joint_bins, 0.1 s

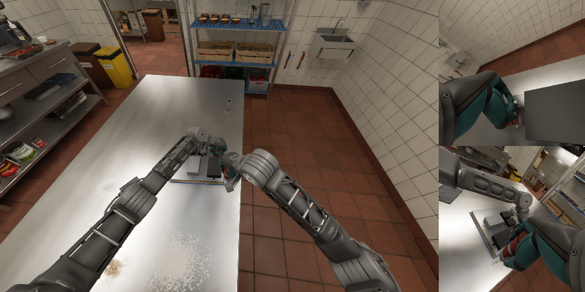R joints 51 17 -54 108 42 -85 25, 491 51 969, -2 1 -100, 74 67 -1, 27, tips 14 24 124, 23 65 125, 5 66 126, -10 43 55. L joints 49 14 -34 50 60 -62 -46, 692 135 794, 1 -2 -100, -58 81 -2, 0, tips 17 -39 106, 19 -50 108, 6 -44 67, -10 -41 60. Torso joints 328. Base. Head 14 52. Camera 232 19 1485, 59 15 -79, 25 -97 0

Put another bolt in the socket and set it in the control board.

128 128 128 128 128 128 128 31 128 128 128 128 128 128 128 128 128 128 128 128 129 129 128 130 128 125 130 12 128 135 129 126 121 128 128 128 128 128 128 128 128 128 128 128 128 128
